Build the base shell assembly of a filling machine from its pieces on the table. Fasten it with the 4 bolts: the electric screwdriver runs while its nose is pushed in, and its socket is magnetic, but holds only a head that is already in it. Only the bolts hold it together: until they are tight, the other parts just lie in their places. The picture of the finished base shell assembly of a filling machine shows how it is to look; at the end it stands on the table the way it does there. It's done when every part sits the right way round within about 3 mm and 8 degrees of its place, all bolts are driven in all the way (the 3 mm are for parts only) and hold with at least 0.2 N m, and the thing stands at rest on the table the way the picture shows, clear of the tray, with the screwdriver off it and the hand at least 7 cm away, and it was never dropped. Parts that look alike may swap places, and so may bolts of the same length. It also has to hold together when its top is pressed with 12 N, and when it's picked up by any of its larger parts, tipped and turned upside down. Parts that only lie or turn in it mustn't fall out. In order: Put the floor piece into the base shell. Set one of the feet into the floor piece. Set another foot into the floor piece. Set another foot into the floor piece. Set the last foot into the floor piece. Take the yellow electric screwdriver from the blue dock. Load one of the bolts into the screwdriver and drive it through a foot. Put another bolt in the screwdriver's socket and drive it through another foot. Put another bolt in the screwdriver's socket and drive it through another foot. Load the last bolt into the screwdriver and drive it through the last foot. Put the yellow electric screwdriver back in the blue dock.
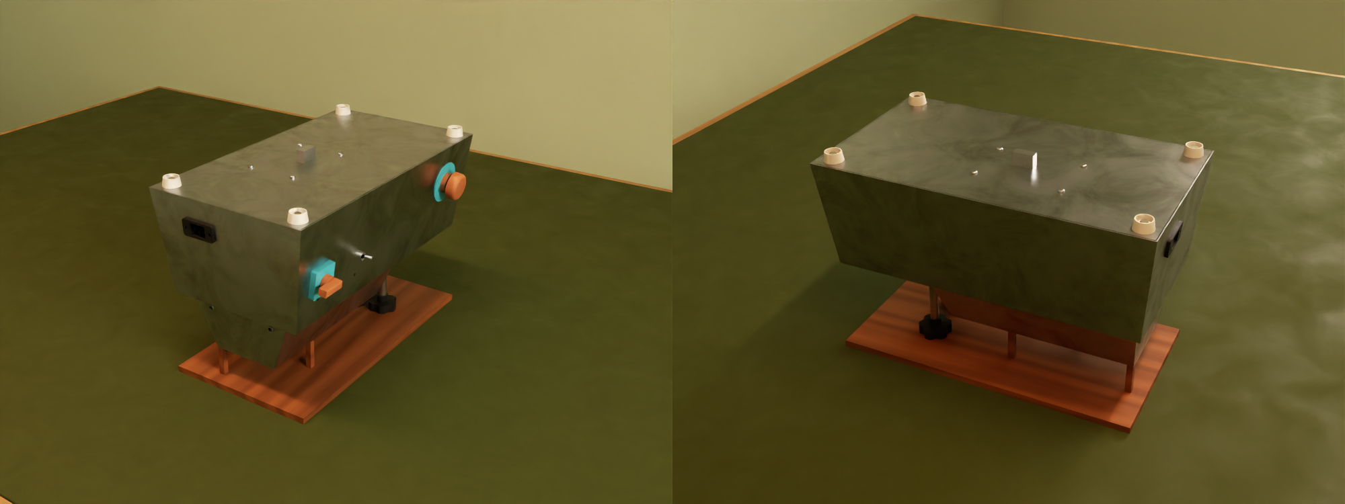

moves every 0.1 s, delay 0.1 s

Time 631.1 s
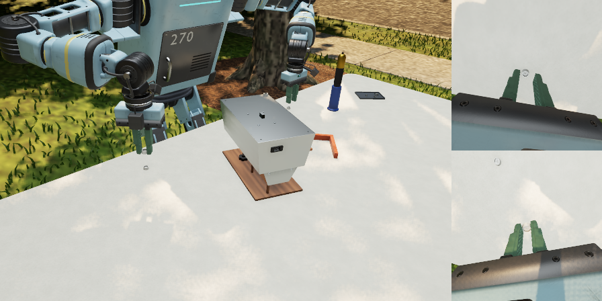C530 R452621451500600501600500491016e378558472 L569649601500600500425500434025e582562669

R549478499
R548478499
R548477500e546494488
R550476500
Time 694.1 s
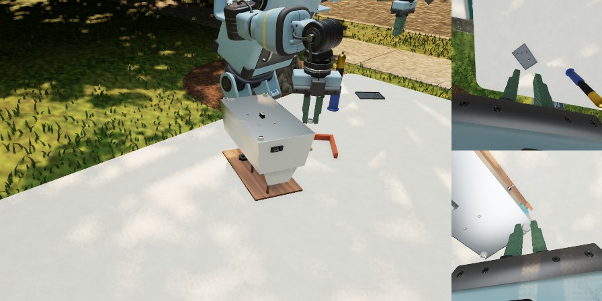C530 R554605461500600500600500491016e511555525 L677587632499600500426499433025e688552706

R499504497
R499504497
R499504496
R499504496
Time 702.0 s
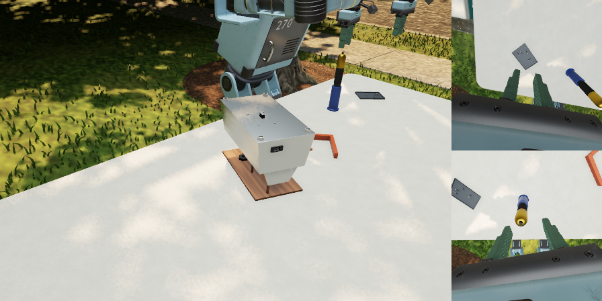C530 R614590602500600500439500421056e565546543 L677587632499600500426499433025e688552706

R502500506
hold
hold
hold
hold
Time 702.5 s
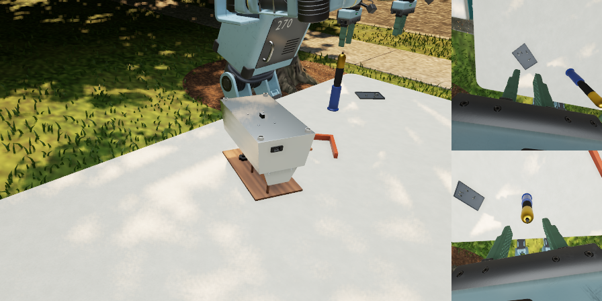C530 R615590603500600500437500422056e566546544 L676587632499600500426499433025e688552706

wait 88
R500506500
R499515500
R499524500501500501500
R499530501
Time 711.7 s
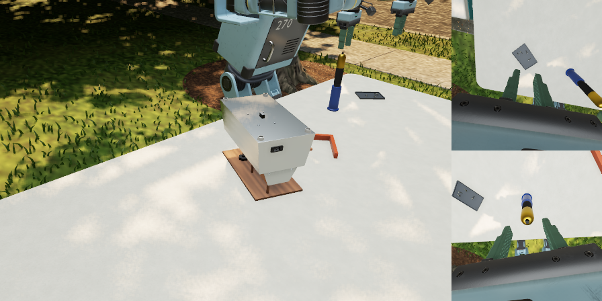C530 R615595603500600500437500422056e565549544 L676587632499600500426499433025e688552706

R500533501500500500500
R500533500
R500529500e499513499
R500524499
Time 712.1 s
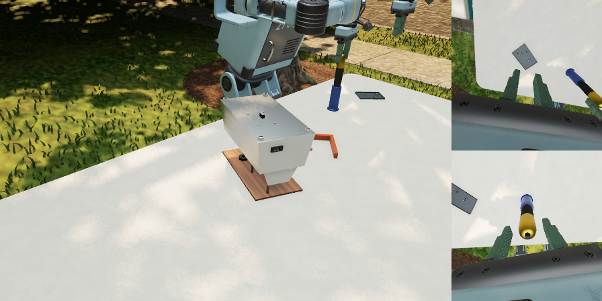C530 R614609603499600500437500422056e565557544 L677587632499600500426499433025e688552706

R500518499
R500514499
R500509500
R500504500
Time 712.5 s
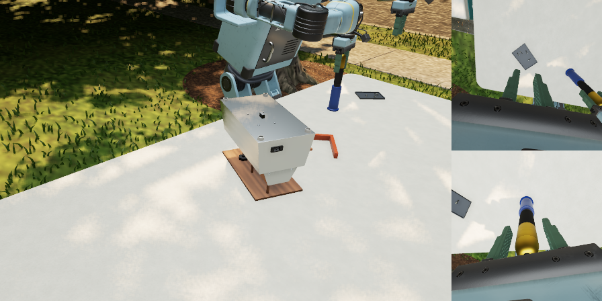C530 R614617603499600500437500422056e565560544 L676586632499600500426499433025e688552706

hold
R500500500500500500460
R500500500500500500460
R500500500500500500460
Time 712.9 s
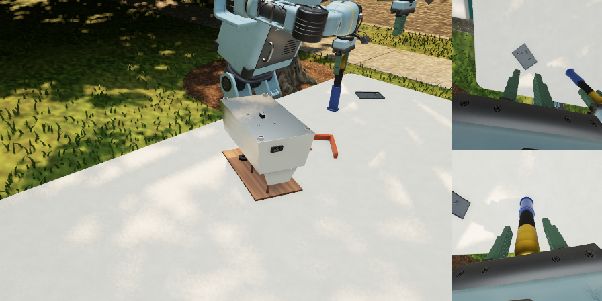C530 R614617603499600500437500422043e565561544 L677587632499600500426499433025e688552706

R500500500500500500464
hold
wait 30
R500497500 L502502502
R500491500 L506506508
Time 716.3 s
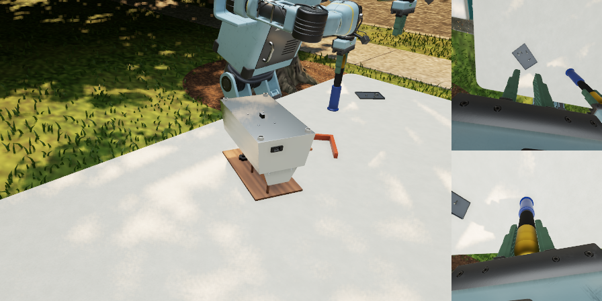C530 R614617603499600500437500422031e565561544 L677587632499600500426499433025e688552706

R500483500 L512512515500500500503
R500477501 L519518523
R500472501 L524524530500500500497
R501466501 L525526533
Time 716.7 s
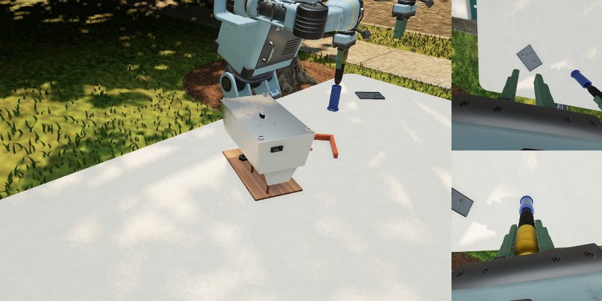C530 R614610603500600500437500422031e565556544 L683593640499600500426499433027e685554718

R501462500 L525526533500500500496
R500460500e501475501 L526527533
R500461497501502501500 L526528532
R501462491504508501500 L526528531
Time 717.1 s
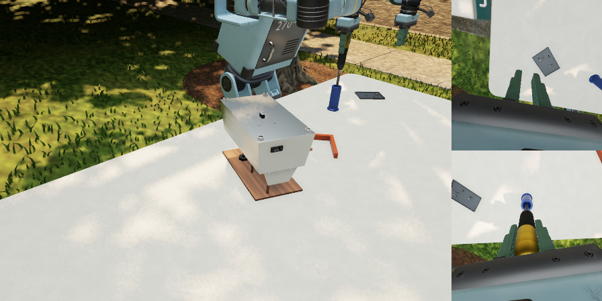C530 R615593603499600501437500422031e565546544 L694605655498600500426499433019e680555732

R502466482507517502500 L525528531500500499496
R504471469512527503500 L526527532
R506474460515534504500 L526527533
R507476457516536505500 L526526532
